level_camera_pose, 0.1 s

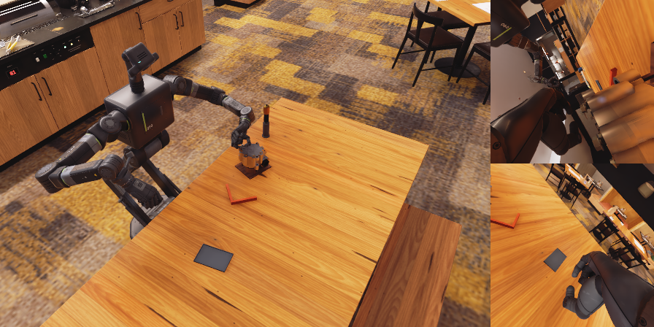R -389 1080 950, 0 100 0, 97 0 -22, 9, tips 18 30 107, 18 64 108, 7 44 74, -10 40 66, -21 39 60. L -29 1201 1432, 39 21 -90, 91 5 41, 7, tips 18 -31 106, 18 -63 108, 6 -44 74, -10 -40 66, -21 -39 60. Base. Camera 1383, -1 67 74, 100 2 0
R403770488500600500597500478009t500500500i500500500m500500500r500500500l500500500 L493800608539521410591505541007t500500500i500500500m500500500r500500500l500500500 B500500500

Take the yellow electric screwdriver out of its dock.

Rt500499500r500500499 L493793609540521411590507542007t500500499i500501500
